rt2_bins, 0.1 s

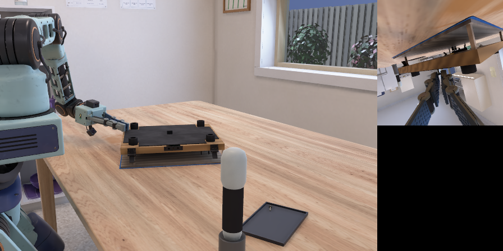R 369 298 81, 45 -88 -17, 89 46 -1, 6. Base. Camera -43 -867 375, 48 84 -24, 87 -50 -1

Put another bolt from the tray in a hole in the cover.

0 128 128 128 128 128 128 255 128 128 128
